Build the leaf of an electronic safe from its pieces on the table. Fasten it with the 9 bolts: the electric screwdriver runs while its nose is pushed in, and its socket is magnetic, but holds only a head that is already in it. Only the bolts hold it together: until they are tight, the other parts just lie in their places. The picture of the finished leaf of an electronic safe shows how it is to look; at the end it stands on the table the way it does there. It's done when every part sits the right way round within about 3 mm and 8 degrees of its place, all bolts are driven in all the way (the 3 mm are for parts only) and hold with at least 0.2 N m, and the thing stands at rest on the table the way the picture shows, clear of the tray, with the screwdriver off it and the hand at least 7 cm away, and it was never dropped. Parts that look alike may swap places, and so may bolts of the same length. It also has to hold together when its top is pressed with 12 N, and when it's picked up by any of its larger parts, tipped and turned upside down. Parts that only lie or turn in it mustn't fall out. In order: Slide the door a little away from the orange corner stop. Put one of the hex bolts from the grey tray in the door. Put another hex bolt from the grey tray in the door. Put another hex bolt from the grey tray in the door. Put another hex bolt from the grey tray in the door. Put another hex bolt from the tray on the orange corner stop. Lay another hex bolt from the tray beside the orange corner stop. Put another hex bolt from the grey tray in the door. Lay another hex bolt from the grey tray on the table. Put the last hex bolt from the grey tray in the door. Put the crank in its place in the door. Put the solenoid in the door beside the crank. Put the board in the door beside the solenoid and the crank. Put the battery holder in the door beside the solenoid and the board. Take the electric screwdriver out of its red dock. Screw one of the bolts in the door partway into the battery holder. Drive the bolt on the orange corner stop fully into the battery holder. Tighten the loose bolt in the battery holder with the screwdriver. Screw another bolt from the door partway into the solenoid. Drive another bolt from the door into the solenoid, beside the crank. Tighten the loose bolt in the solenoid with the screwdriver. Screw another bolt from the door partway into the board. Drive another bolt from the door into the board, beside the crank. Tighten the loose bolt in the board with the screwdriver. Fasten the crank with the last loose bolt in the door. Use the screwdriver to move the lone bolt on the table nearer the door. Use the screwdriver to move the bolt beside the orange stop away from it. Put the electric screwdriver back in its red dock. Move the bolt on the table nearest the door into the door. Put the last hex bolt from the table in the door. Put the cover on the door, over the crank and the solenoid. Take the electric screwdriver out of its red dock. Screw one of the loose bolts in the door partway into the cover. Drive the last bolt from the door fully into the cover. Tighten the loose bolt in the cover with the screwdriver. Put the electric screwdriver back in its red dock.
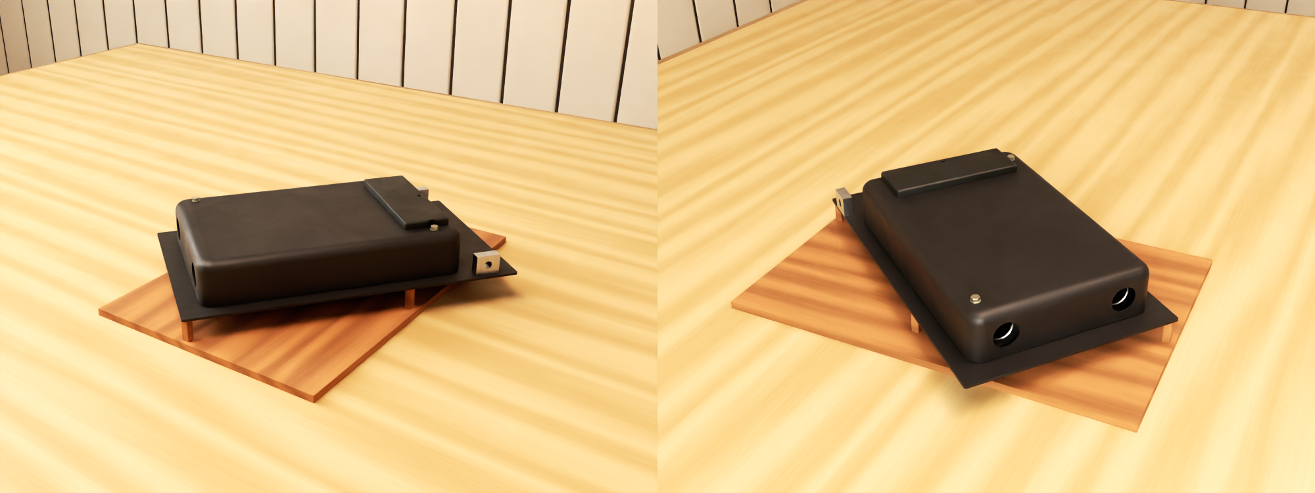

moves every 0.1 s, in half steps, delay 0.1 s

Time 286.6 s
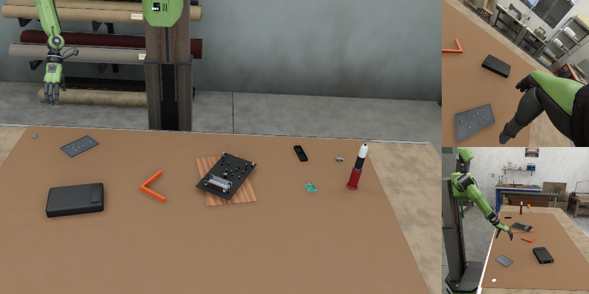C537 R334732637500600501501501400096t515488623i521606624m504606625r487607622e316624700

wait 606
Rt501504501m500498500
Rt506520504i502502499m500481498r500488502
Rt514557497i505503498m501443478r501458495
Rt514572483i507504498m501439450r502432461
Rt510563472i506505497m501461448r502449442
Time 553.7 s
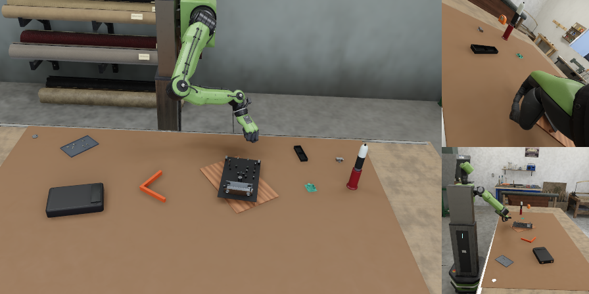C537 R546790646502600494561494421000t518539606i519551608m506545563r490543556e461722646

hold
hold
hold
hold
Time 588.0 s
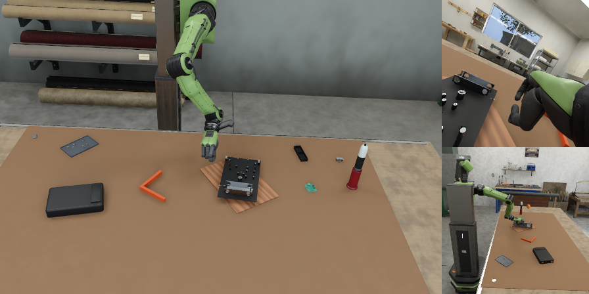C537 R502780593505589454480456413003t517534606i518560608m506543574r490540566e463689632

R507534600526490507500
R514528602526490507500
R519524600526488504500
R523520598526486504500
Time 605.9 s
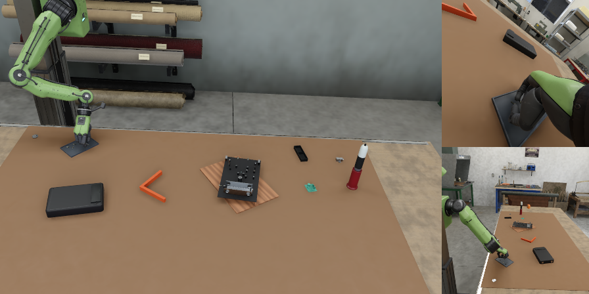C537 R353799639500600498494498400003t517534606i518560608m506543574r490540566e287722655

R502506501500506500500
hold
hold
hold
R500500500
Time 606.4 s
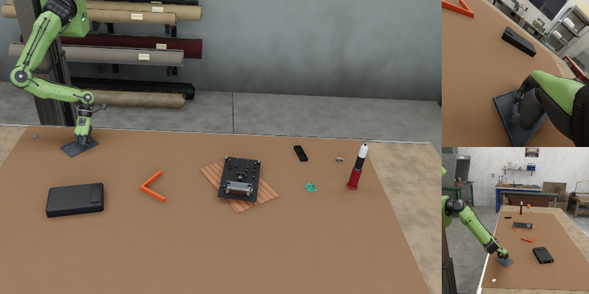C537 R353800639500600498492498400003t517534606i518560608m506543574r490540566e287724656

hold
hold
R500502500
R500504500500502500500
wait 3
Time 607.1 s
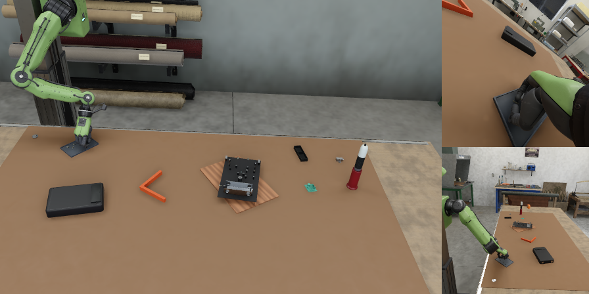C537 R353801639500600498491498400003t517534606i518560608m506543574r490540566e287724656

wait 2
Rt500503500i500495500
hold
Ri500495500
Rt500502500i500495500
Rt500502500
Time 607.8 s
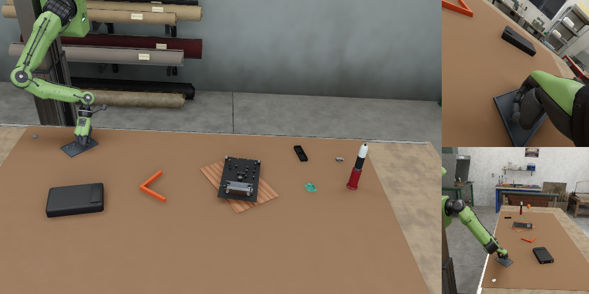C537 R353801639500600498491498400000t517537606i519555608m506543574r490540566e287724656

Rt500499500i500500501
Rt500501499i500498499
Rt501504498i501496498m500500497r500500497
Rt501505498i501495498
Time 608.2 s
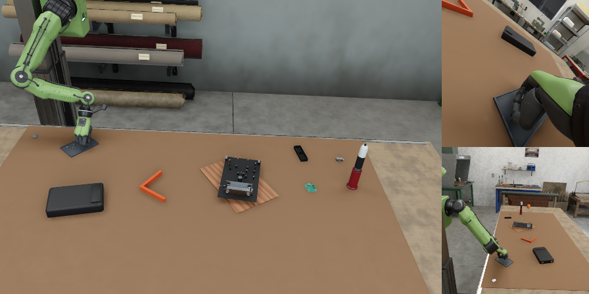C537 R353801639500600498491498400000t517538606i519552607m506543574r490540566e287724656

Ri501495498m500500497r500500497
R500498500t501505498i501494497m500500497r500500497
R500496500m500500497r500500497
R500490500t501506497m500500497r500500497
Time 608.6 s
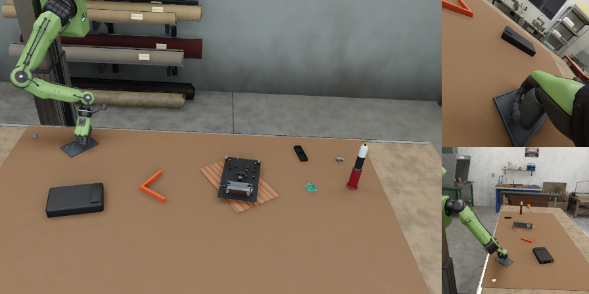C537 R353800639500600498491498400000t518538606i519551608m507543570r490540561e287724656

R500486500497500501500m500500497r500501497
R501482498497500501500m500500497
R500476500496500500500m500500497r500501498
R502470501496498500500m500500497r500501498
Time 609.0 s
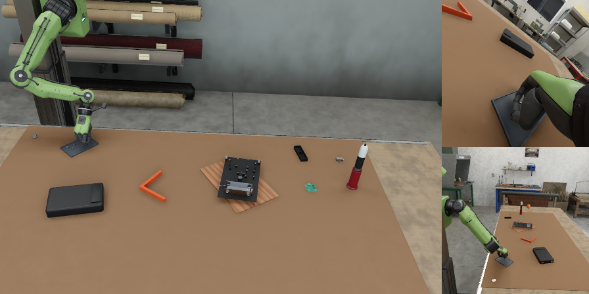C537 R353797638500600496491496401000t518538606i519551608m507543566r490541558e287723655

R501466503494498499500m500501498
R501468503494500499500r500501499
R499480502m500501499
hold
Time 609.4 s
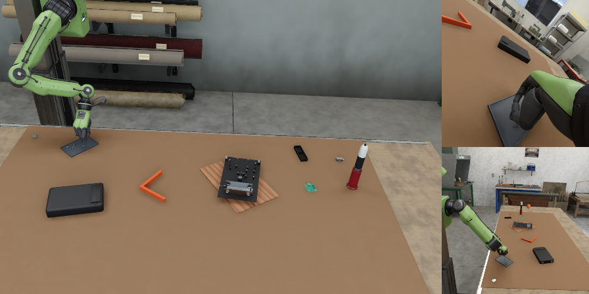C537 R353791639501600492491492401000t518538606i519551608m507544563r490542556e287719652

hold
R500500500
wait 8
B502500500
B510500501
R502500501 B520500502
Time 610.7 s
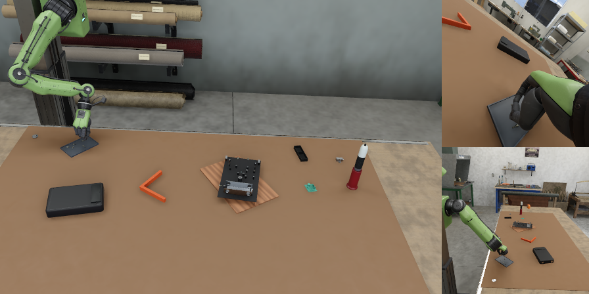C537 R353791639501600492491492401000t518538606i519551608m507545563r490543556e288719651

R506500501 B532500503
R511500501 B542500503
R508500502500498500500 B551500504
B558500505
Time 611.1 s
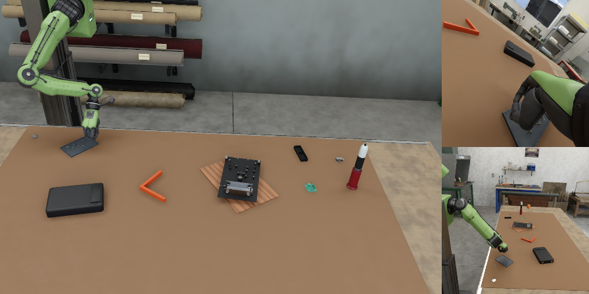C537 R366790639501600492492492401000t518538606i519551608m507545563r490543556e300719651

R504500500 B564500506
B568500506
B570501506
R503500502 B571501507
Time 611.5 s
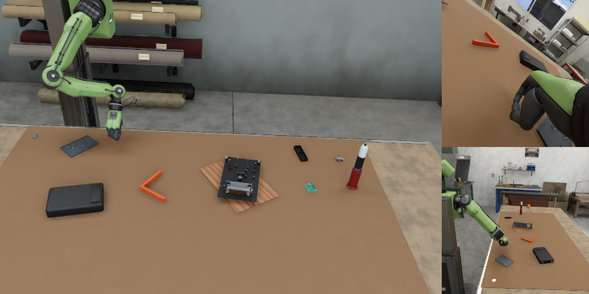C537 R394790639501600492494492400000t518538606i519551608m507545563r490543556e327719651

B570501505
R497500501 B567500504
R496500500 B561500504
B554500504
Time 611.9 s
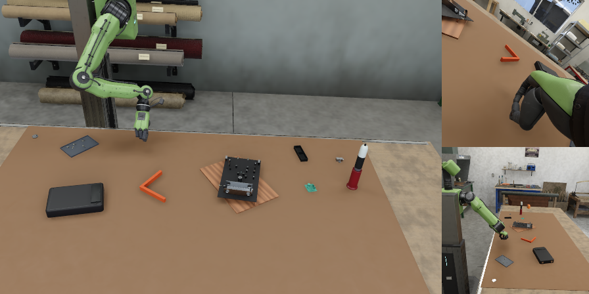C537 R428791641501600492496492400000t518538606i519551608m507545563r490543556e364719651

B546500504
R497498501500500500500 B537500503
R496500500 B527500503
B516500502
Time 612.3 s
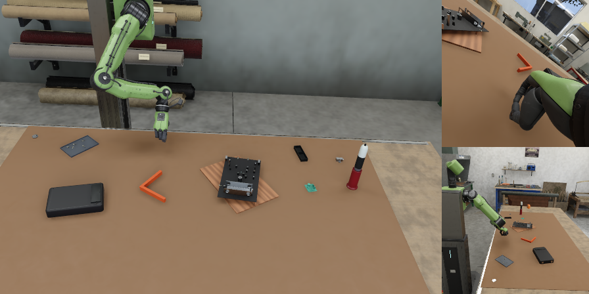C537 R446791641501600492497492400000t518538606i519551608m507545563r490543556e379719651

R494500499
R491498499t500506497
hold
R497500501500502500500
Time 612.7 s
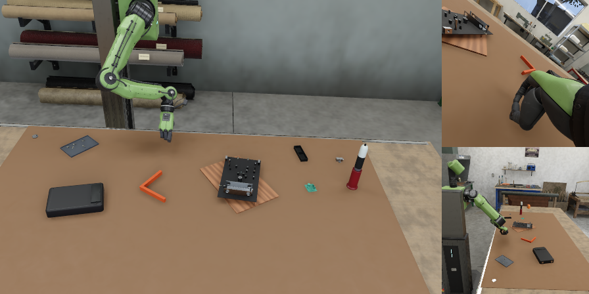C537 R450791641501600492497492400000t518538606i519551608m507545563r490543556e383719651

hold
hold
hold
R498498499i501494496
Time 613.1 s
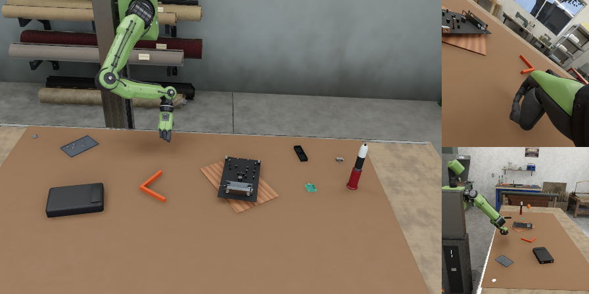C537 R449791641501600492496492400000t517538606i519551608m507545563r490543556e383719651

hold
hold
hold
hold
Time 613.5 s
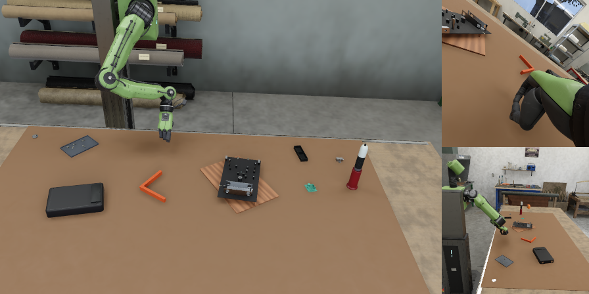C537 R449791641501600492496492400000t517539606i519551608m507545563r490543556e383719651

hold
hold
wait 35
R514502492499500497500
R533506478499500494500
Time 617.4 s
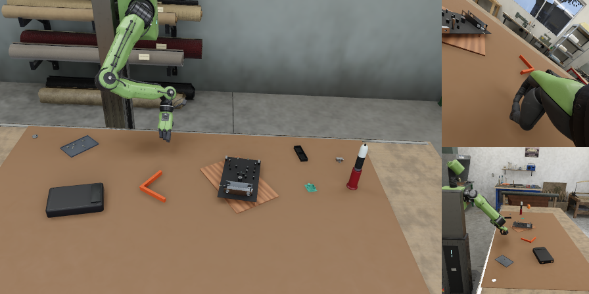C537 R449791641501600492496492400000t517539606i519551608m507545563r490543556e383719651

R556508464498502492500
R569508454497502489500
R581502447496502488500t501505498
R584496442495502485500
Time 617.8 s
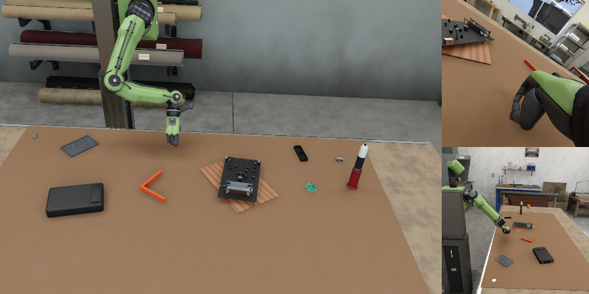C537 R461792633507599490495491401000t517539606i519551608m507545563r490543556e388722651

R586490438495502485500
R584486434495502485500
R584480434495502485500
R584474434495502485500
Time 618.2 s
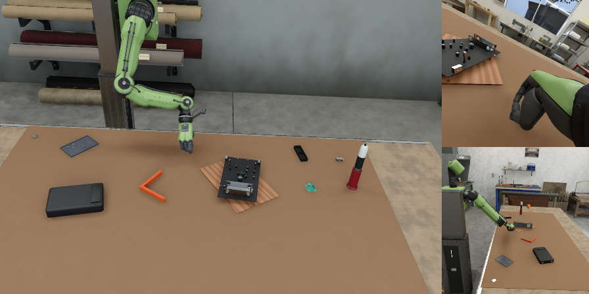C537 R479791621517598487492488401000t517539606i519551608m507545563r490543556e400726652

R583468436495504485500
R577466437496504483500
R575464436498504485500
R578462433498504485500
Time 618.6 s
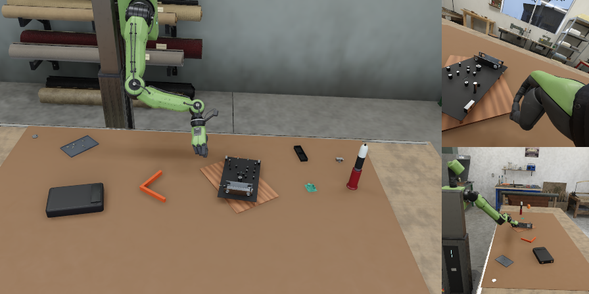C537 R497785608527595485488488401000t517539606i519551608m507545563r490543556e413727652

R575462434499504483500
R565464437499504483500
R545488450501502487500
R526520469505500492500
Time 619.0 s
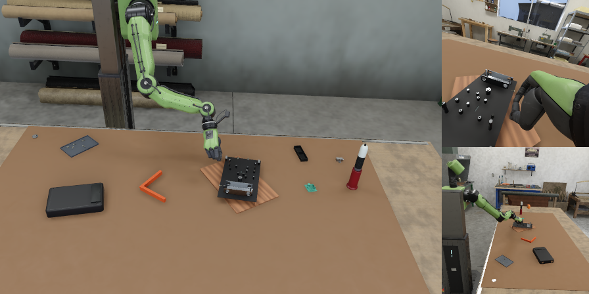C537 R512778595536592484484490402000t517539606i519551608m507545563r490543556e427725653

R509542486506498494500
R499540497505498496500
R496526502
hold
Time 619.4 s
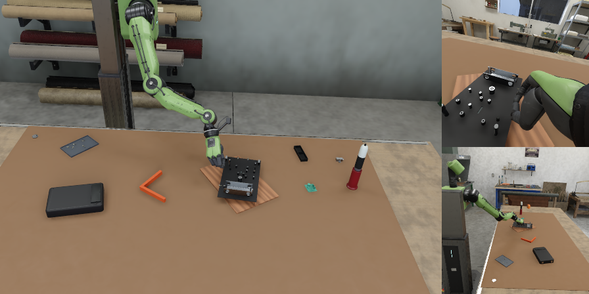C537 R514786592540591489485495401000t517539606i519551608m507545563r490543556e434726656

R498502499
hold
R500500500
hold
hold
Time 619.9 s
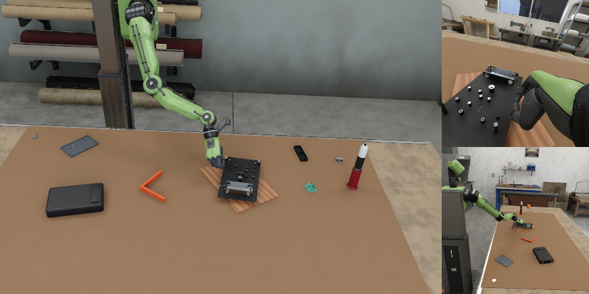C537 R514786592540591489485495401000t517539606i519551608m507545563r490543556e434726656

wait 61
R501508498500498500500
R502520497503498499500
R502528497503498499500
R501526498503498499500
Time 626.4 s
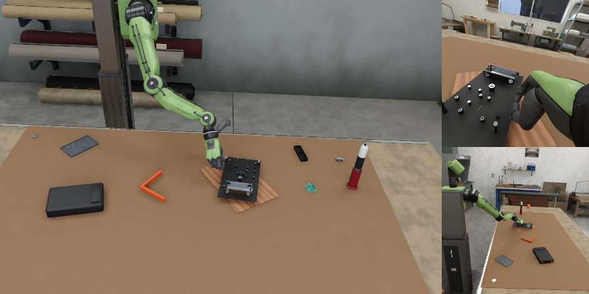C537 R514788592540591490486495401000t517539606i519551608m507545563r490543556e435726657

R500522500503498499500
R499518502
R500512500502500501500
R500508500502500501500
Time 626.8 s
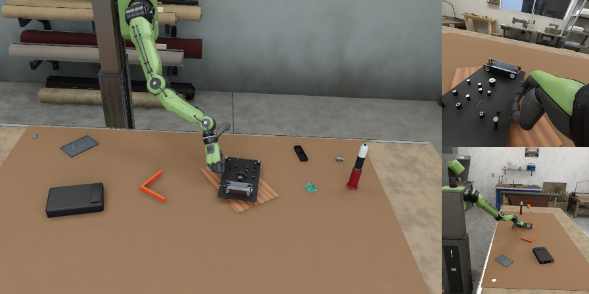C537 R514793592541591493487498401000t517539606i519551608m507545563r490543556e438727658

hold
hold
hold
hold
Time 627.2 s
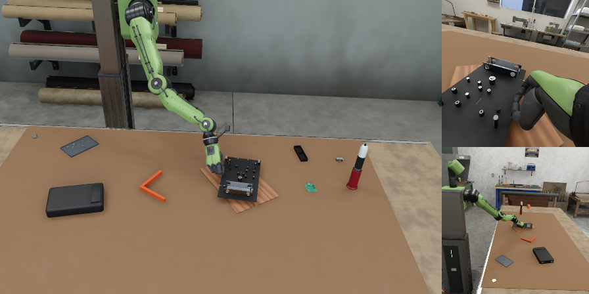C537 R514794592540591493487498401000t517539606i519551608m507545563r490543556e439727659

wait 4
R500502500
hold
R499502502
R499502502
R500504500
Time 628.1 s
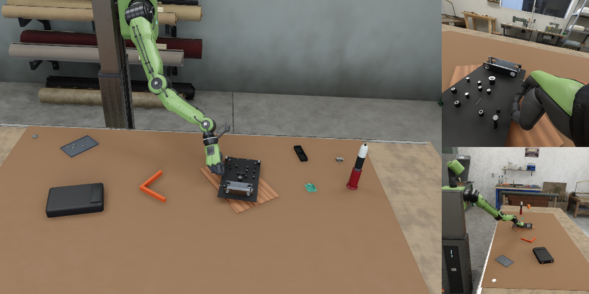C537 R514795592540591493487498401000t517539606i519551608m507545563r490543556e439727659

R500504500
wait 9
R500502500
R503500499
hold
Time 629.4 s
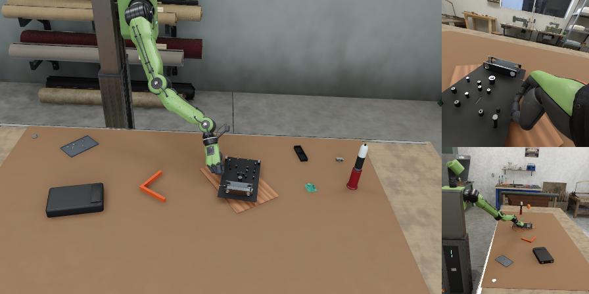C537 R514795592540591493487498401000t518539606i519551608m507545563r490543556e439727659

R504500500
R506502501
R507502500
R504502500500500500500
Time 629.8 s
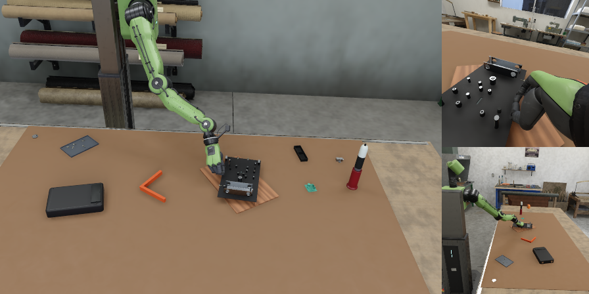C537 R515795592540591494488499401000t517539606i519551608m507545563r490543556e440726659

R504502500
hold
R503502499500500500500
hold
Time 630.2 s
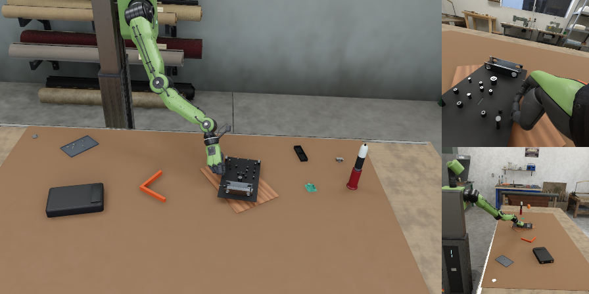C537 R515795592540591494488499401000t517539606i519551608m507545563r490543556e441726659

hold
hold
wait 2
Rt501503499i501497498
Rt500499500i500499500
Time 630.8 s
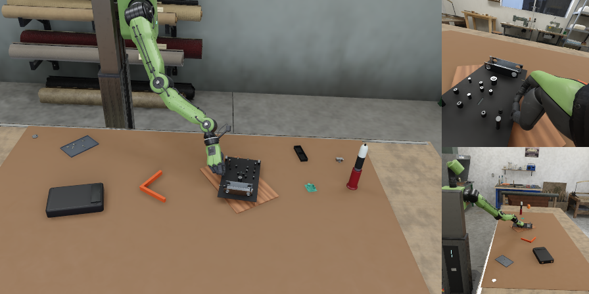C537 R515795592540591494488499401000t517539606i519551608m507545563r490543556e442726659

Rt500498500i500501500
Ri499502500
Rt500498501
Rt500498501
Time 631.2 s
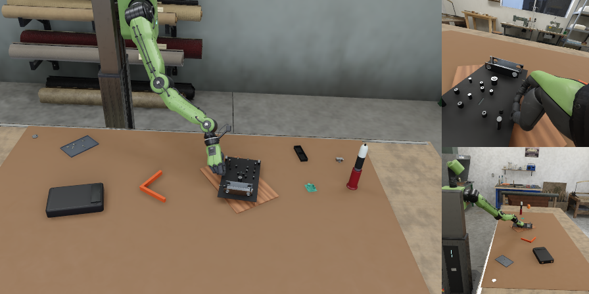C537 R516795592540591494488499401000t517538605i519552607m507545563r490543556e442726659

hold
Rt500497501i500501500
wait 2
Rt500492503i499508501m500499503r500499503
Rt500491503i499510501m500499507r500499505
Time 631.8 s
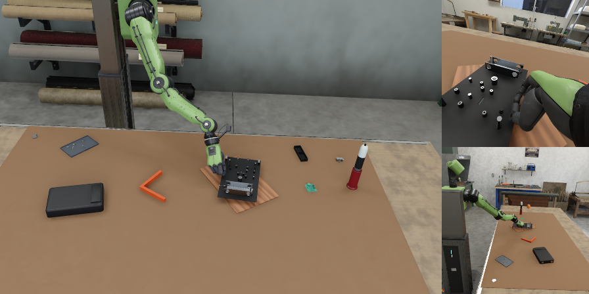C537 R516795592540591494488499401000t517537605i519553607m507545563r490543556e442726659

Rt500491502i499509500m500498507r500499505
Ri499502500m500500506r500499505
Ri500498500m500500505r500499505
Rt499497501
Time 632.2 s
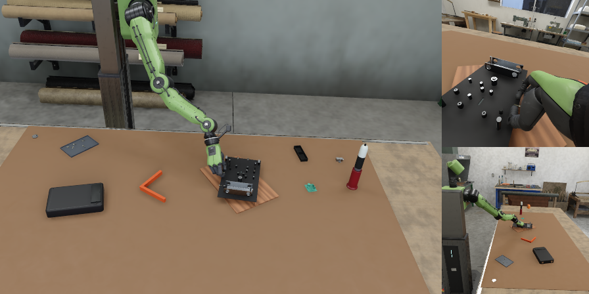C537 R516795592540591494488499401009t518529606i518563608m507543571r490541563e442726659

Rt499502501
Rt499503501i500499500
Rt499503501
Rt500499500i500498499
